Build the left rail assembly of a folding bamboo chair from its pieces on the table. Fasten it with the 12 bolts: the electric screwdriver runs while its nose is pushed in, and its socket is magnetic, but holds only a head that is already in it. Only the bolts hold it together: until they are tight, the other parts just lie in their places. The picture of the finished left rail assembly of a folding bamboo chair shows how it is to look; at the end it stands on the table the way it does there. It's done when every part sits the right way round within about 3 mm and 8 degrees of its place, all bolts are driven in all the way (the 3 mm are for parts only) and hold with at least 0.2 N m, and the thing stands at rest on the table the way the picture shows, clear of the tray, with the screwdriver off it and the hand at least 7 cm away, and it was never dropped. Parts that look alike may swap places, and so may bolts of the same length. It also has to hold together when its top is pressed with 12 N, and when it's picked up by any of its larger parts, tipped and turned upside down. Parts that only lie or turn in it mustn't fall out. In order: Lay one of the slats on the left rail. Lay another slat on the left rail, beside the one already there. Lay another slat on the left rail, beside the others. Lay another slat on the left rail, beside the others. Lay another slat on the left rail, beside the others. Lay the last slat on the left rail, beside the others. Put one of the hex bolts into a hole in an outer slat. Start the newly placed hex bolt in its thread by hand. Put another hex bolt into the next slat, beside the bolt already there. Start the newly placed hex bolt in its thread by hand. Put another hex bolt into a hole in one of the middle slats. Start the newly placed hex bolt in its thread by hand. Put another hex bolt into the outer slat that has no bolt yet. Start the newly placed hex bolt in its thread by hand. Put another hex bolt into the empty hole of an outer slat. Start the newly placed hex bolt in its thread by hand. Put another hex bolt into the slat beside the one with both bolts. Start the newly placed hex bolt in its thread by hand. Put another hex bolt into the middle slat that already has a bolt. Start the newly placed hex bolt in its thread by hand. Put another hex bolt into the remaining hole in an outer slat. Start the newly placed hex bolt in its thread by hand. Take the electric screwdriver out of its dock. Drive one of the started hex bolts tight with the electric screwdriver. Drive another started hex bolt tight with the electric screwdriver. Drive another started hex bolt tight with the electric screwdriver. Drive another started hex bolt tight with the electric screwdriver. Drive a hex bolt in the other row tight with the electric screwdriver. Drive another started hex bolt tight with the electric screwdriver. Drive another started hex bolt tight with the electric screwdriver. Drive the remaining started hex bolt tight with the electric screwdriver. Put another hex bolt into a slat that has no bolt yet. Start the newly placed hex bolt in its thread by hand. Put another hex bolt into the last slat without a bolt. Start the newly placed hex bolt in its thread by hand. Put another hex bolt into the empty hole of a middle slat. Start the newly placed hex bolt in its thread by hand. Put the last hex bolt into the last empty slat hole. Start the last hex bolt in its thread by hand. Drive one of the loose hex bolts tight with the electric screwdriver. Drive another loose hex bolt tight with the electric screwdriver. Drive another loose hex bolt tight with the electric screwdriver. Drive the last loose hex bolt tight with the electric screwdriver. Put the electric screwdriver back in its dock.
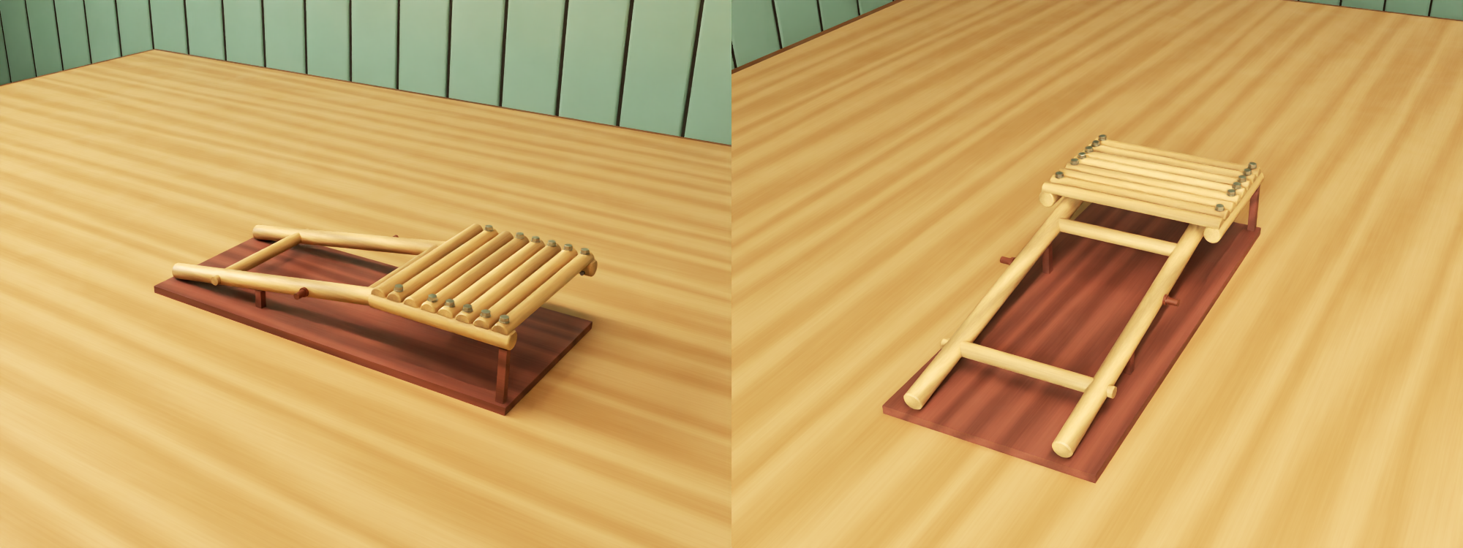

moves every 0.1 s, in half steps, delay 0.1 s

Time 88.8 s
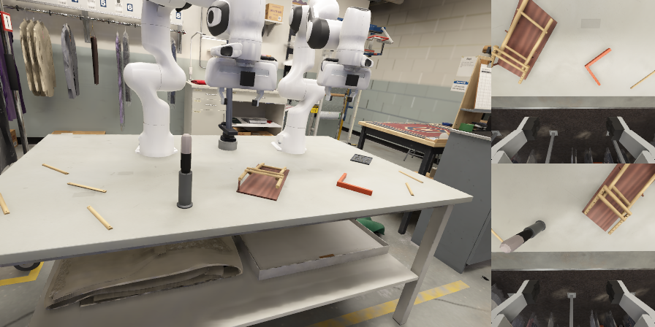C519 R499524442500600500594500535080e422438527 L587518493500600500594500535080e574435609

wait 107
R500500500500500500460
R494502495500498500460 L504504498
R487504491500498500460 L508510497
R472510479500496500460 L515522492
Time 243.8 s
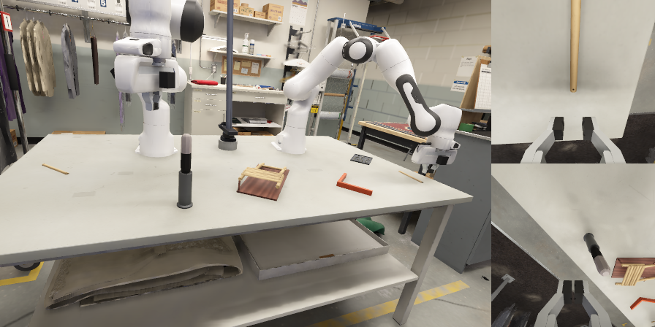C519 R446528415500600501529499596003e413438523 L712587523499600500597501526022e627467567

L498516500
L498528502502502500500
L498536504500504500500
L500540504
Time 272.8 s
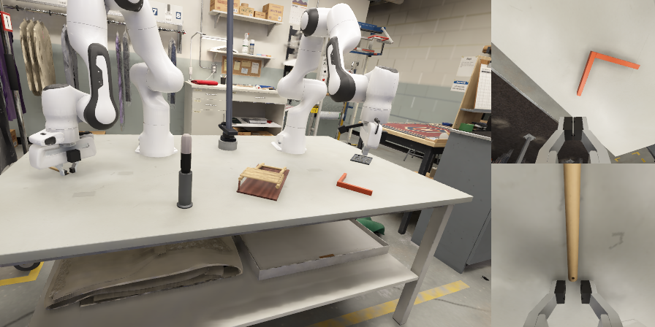C519 R356599464500600500544500590018e384450503 L614561478499600500529500596001e581444571

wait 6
R500502498
hold
hold
R500502500
hold
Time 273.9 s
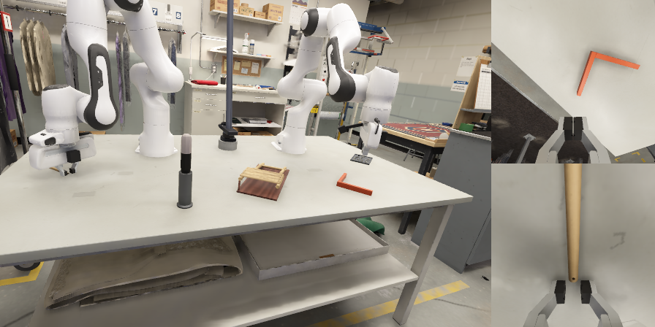C519 R356600464500600500544500590018e384450502 L614561478499600500529500596001e581444571

R500502500
hold
hold
R500502500
hold
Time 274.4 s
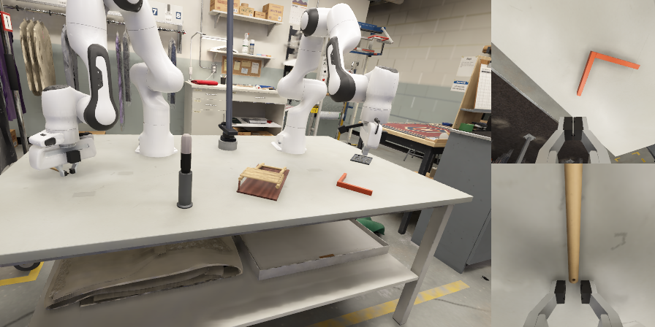C519 R356600464500600500544500590018e384451502 L614561478499600500529500596001e581444571

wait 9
R500500500500500500495
hold
R500500500500500500495
hold
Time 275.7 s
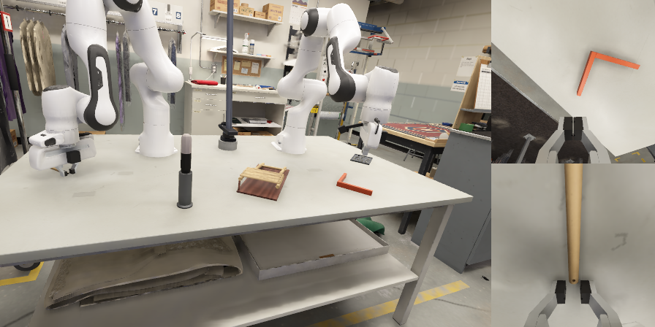C519 R356600464500600500544500590013e384451502 L614561478499600500529500596001e581444571

R500500500500500500496
hold
hold
R500500500500500500497
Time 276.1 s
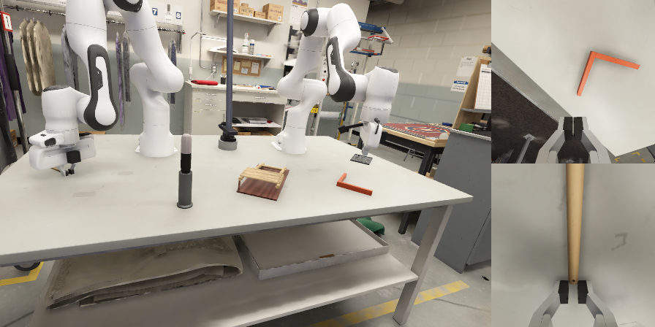C519 R356600464500600500544500590010e384451502 L614561478499600500529500596001e581444571

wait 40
R500498500
R500494500
R502486498
R504476498
R509462495
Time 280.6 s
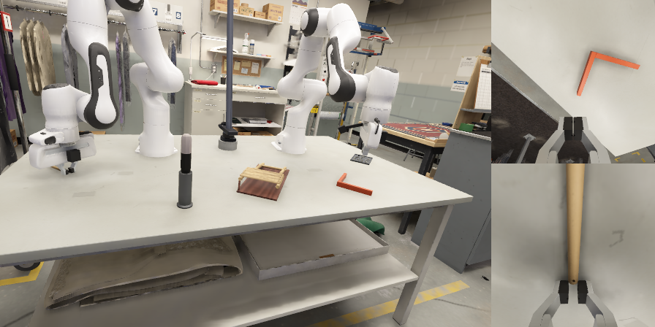C519 R357598463500600500544500590010e385450503 L614561478499600500529500596001e581444571

R515446494
R525428493500498500500
R529416495
R529408491
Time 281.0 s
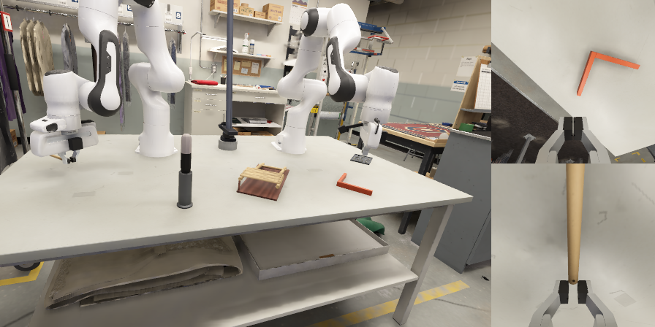C519 R360588463500600500544500590010e392443512 L614561478499600500529500596001e581444571

R531404489
R534400488
R533400490
R531400491500498498500
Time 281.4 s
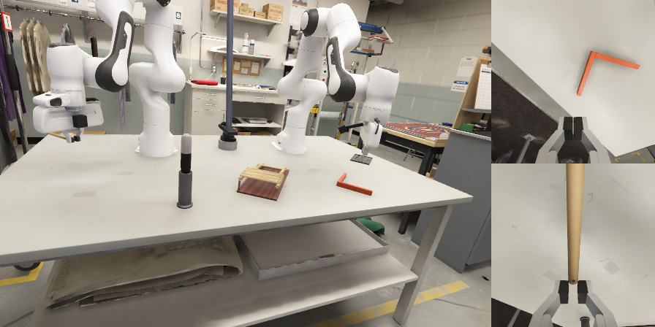C519 R366569461500600500543500590010e401436534 L614561478499600500529500596001e581444571

R529398493
R529398493
R533400492
R542410486502498500500e528510555
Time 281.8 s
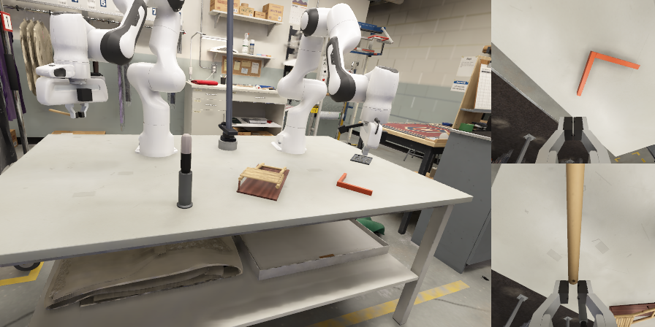C519 R374546459501600500543500590010e408436554 L614561478499600500529500596001e581444571

R552424482
R565442479
R577460476500498498500
R589478475
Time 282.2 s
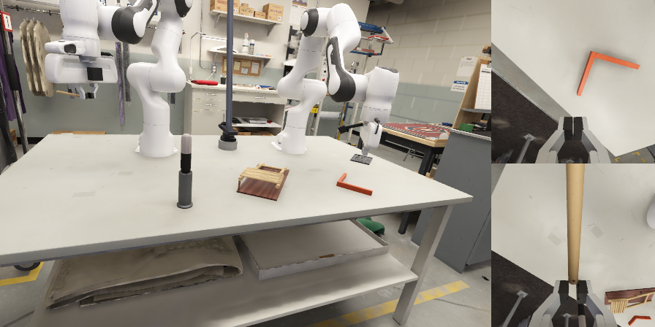C519 R385531456500600500542500591010e412438564 L614561478499600500529500596001e581444571

R600490473500496498500
R604496473
R605500475
R605500477500496500500
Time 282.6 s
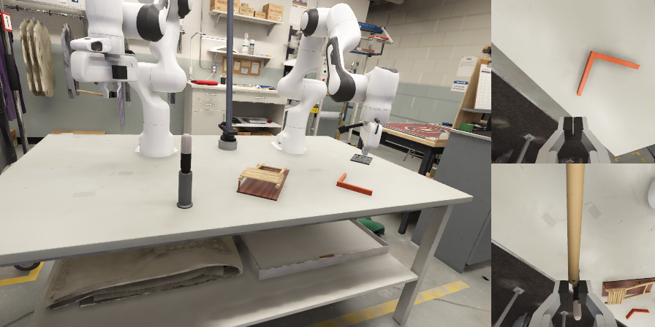C519 R406529451501600500540499592010e412438564 L614561478499600500529500596001e581444571

R605500479
R603502481500496498500
R601500481
R600500483498496498500e511496469
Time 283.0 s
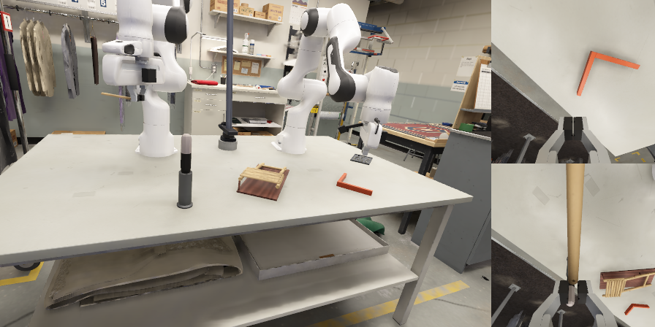C519 R425529448500600501539499592010e412437559 L614561478499600500529500596001e581444571

R604498483
R606500485
R608502486500496498500
R610500488
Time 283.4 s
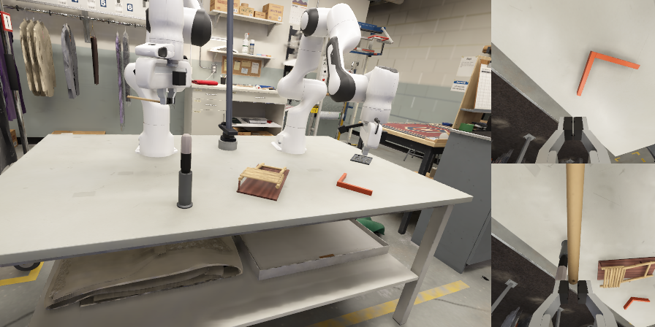C519 R446528445500600500537500593010e414436552 L614561478499600500529500596001e581444571

R610500490500496498500
R609500496
R607500499500496498500
R606500501
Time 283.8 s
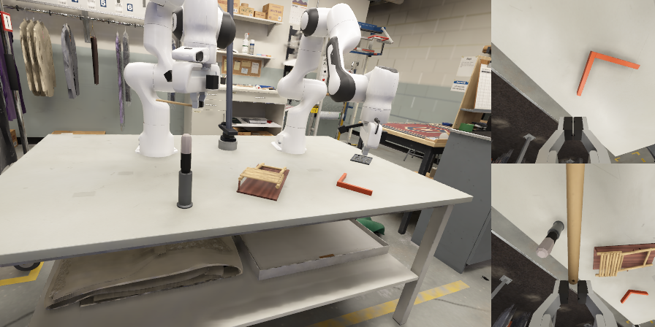C519 R472528443501600501535499594010e417436542 L614561478499600500529500596001e581444571

R606502501500496500500
R604502503500496500500
R604504505498496498500
R602506507
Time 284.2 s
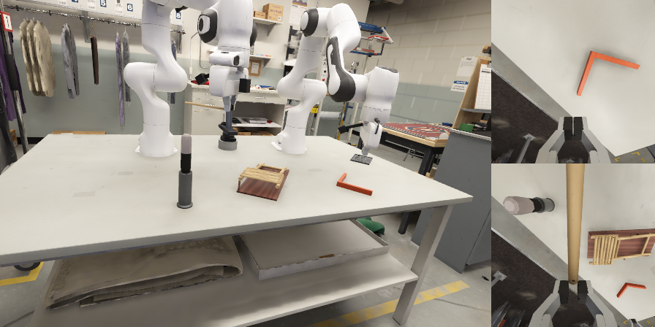C519 R494529444500600501533499595010e420437531 L614561478499600500529500596001e581444571

R598516507500496498500
R588528505
R578544504
R568560505498498498500
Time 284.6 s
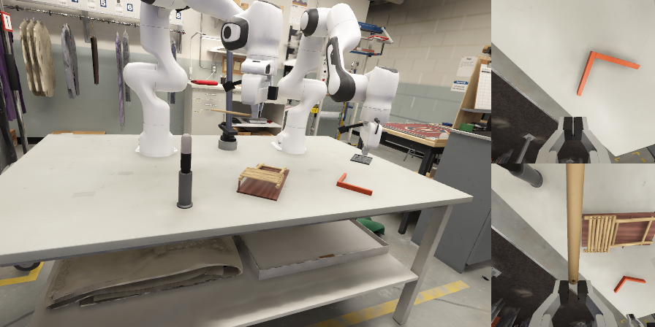C519 R513533446501600501531499595010e425441519 L614561478499600500529500596001e581444571

R560576506
R553588510500496498500e529540439
R549594507
R550596503
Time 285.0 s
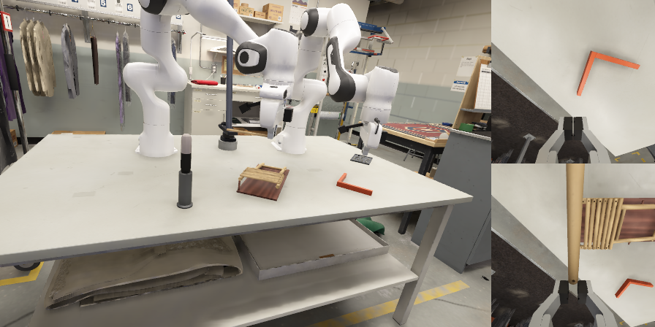C519 R526549448501600501529499596010e431448507 L614561478499600500529500596001e581444571

R550594503
R546588505498498500500
R538578506
R532566505
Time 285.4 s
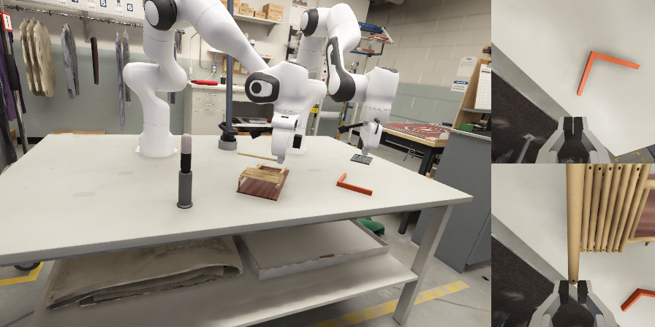C519 R536567449501600501528499596010e440460496 L614561478499600500529500596001e581444571

R522552502
R512534501
R504516500
R500506498
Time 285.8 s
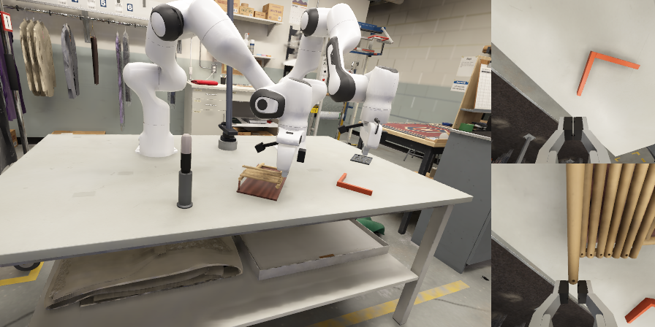C519 R540577450501600500528500596010e446467493 L614561478499600500529500596001e581444571

hold
hold
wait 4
R500502500
R500506502
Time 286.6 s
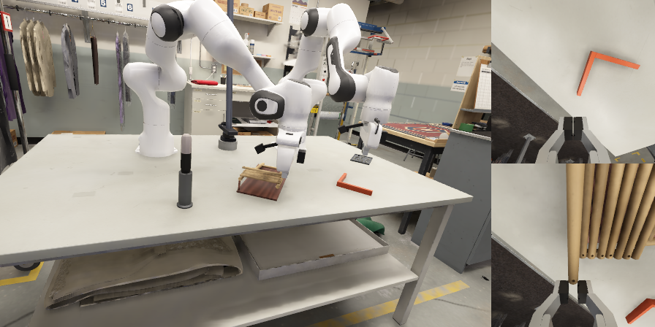C519 R540577449501600500528500596010e446467492 L614561478499600500529500596001e581444571

R498514504
R498522504500498500500
R500528502
R502524500
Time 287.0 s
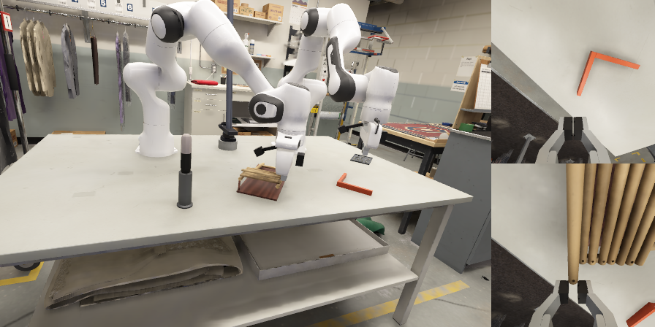C519 R540581450501600500528500596010e447468492 L614561478499600500529500596001e581444571

R502516500
R500508500
hold
hold
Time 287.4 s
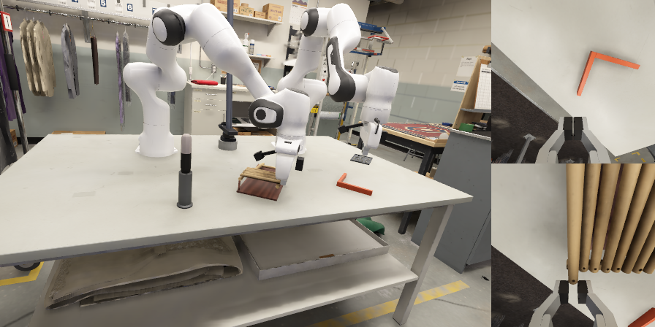C519 R540584450501600500527500596010e448470491 L614561478499600500529500596001e581444571

R500502500
hold
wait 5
R498502500
R498504500
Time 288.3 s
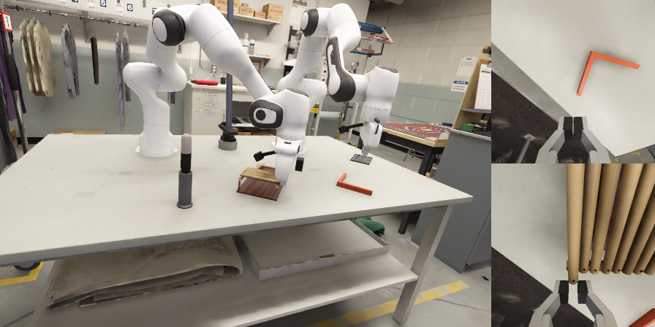C519 R540584450501600500527500596010e448470491 L614561478499600500529500596001e581444571

hold
R500504500
hold
R500504502
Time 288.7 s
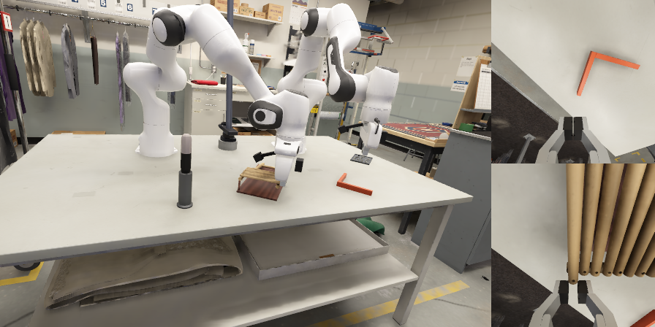C519 R540585450501600500527500596010e448470491 L614561478499600500529500596001e581444571

R500504500
hold
R500502498
hold
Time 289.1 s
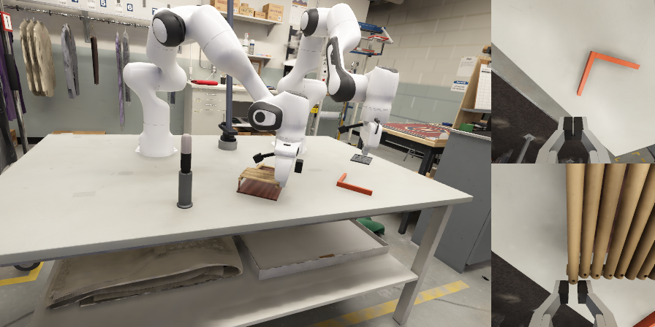C519 R540586450501600500527500596010e448471490 L614561478499600500529500596001e581444571

R500502498
R500502498
R500504500
hold
hold
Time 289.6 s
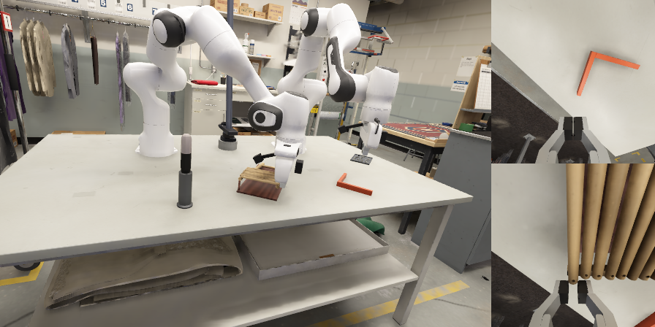C519 R540586450501600500527500596010e449471490 L614561478499600500529500596001e581444571

hold
hold
hold
R500500500500500500506
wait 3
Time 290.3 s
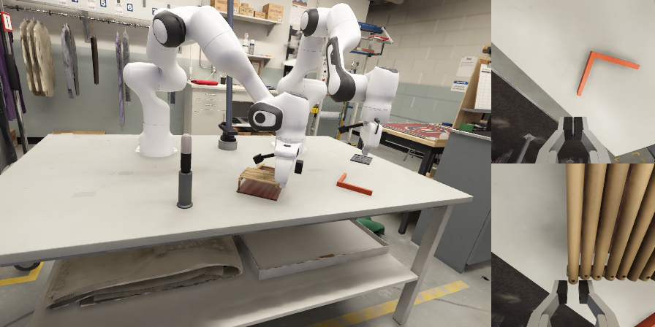C519 R540586450501600500527500596016e449471490 L614561478499600500529500596001e581444571

hold
R502498498
R504498498
R506498499
R506498499502502502500
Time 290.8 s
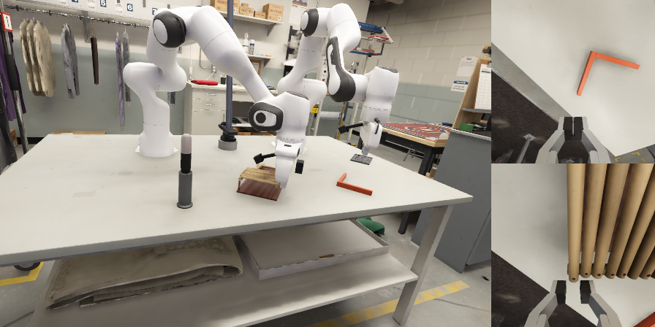C519 R540586450501600500527500596016e449472490 L614561478499600500529500596001e581444571

R506498497
R504498496
hold
hold
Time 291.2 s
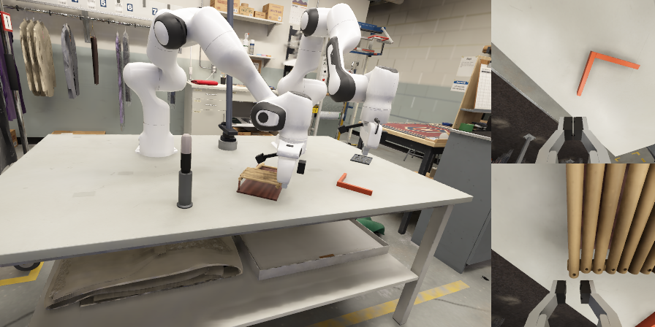C519 R541586449500600501528499596016e450472490 L614561478499600500529500596001e581444571

R502500500500500500490
hold
hold
hold
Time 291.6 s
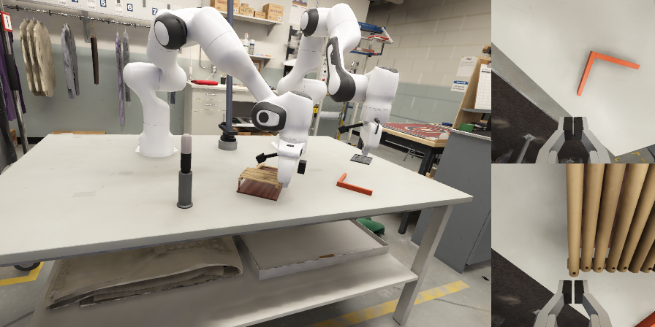C519 R542586449500600501528499596003e450473490 L614561478499600500529500596001e581444571

hold
R498500502
R496500502
R494500501
R494500503
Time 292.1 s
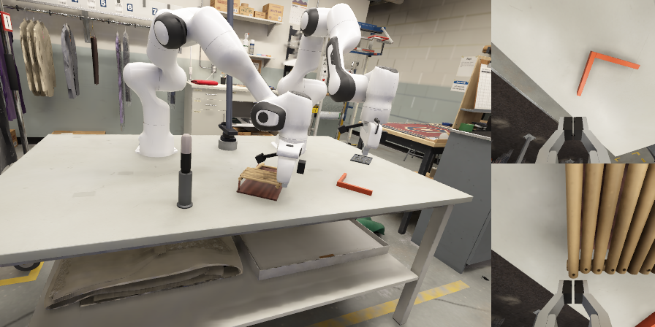C519 R541586449500600501528499596003e450472490 L614561478499600500529500596001e581444571

R494500503
R494500501
hold
R498500500
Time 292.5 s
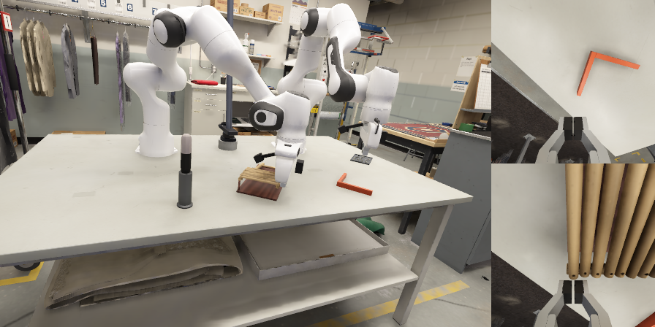C519 R540586450500600501528499596003e449471490 L614561478499600500529500596001e581444571

R498502500
R496502500
hold
hold
hold
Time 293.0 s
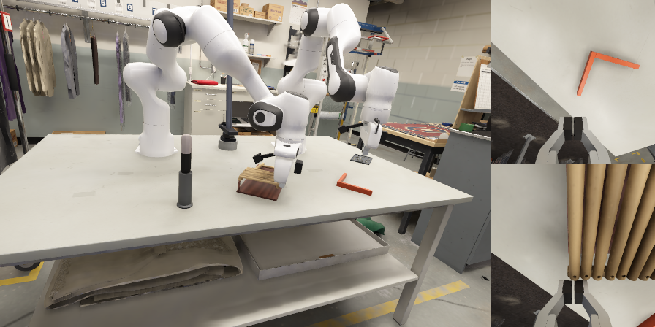C519 R539586450500600501528499596003e449471490 L614561478499600500529500596001e581444571

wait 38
L500500500500500500509
R500498500 L504500504
R502498500 L509502513
R504494500 L517504528502500502500
R506490499 L525506545502500504500
R508480497 L535510564501500506500
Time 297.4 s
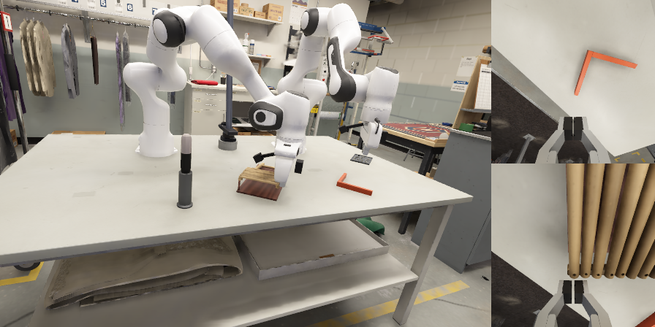C519 R540586450500600501528499596003e449471490 L615561481499600500529500596006e582443572

R506470497 L544514579501500508500
R500456496 L549518590503500508500
R492440497 L554518594503498508500
R487422495 L554518594505498509500
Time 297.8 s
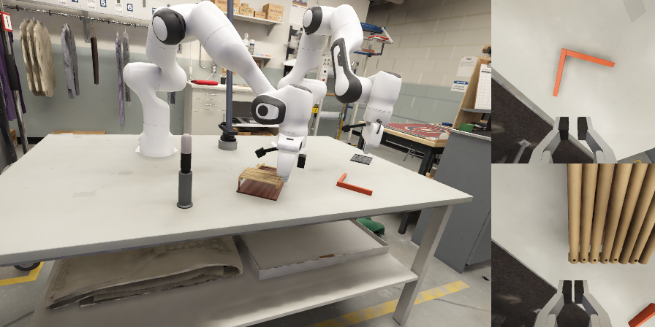C519 R541580449500600501528499596003e448469492 L624564496494600501529501596010e585441579

R481410494 L556518595505500509500
R473404491 L557516591503500508500
R467398490 L559514589503500508500
R463396488e458454534 L559512589503500508500
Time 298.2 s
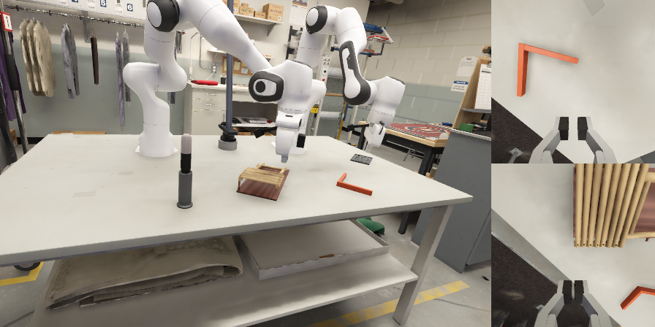C519 R537562448500600500528500596003e441459497 L635568516487599503529501596010e588439585

R465396486 L556514593505498509500
R465404484 L556514595505498509500
R460414484 L554512596505500509500
R445432484 L554512594503500508500
